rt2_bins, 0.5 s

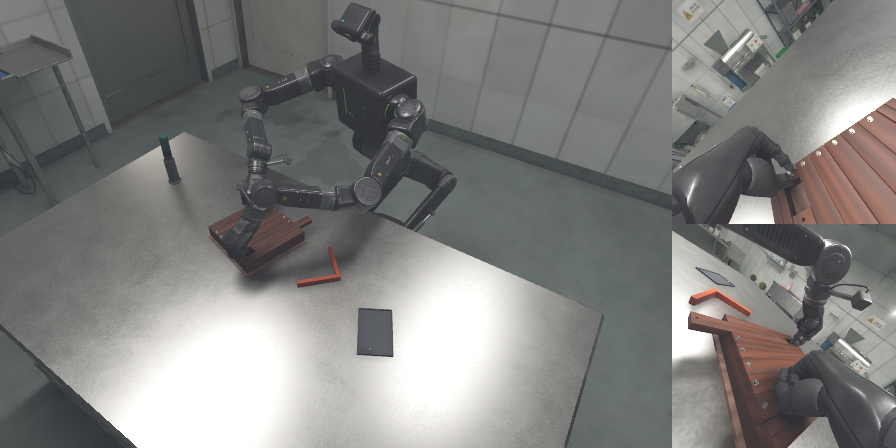R 572 74 36, 22 28 -93, 60 71 36, 0, tips 34 68 98, 21 43 63, 5 40 64, -10 38 59, -22 37 55. L 720 221 55, 0 0 -100, -100 -9 0, 0, tips 11 -38 125, 21 -52 126, 6 -45 69, -10 -42 61, -22 -40 56. Base. Camera 1042 1152 1059, -43 -59 -68, -81 59 1

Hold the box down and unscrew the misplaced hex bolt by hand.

0 128 128 128 128 128 128 255 127 127 128 128 128 128 128 128 128 128 128 128 128 128 128 128 128 128 128 128 128 255 130 126 127 127 129 128 128 128 128 128 128 128 128 128 128 128 128 128
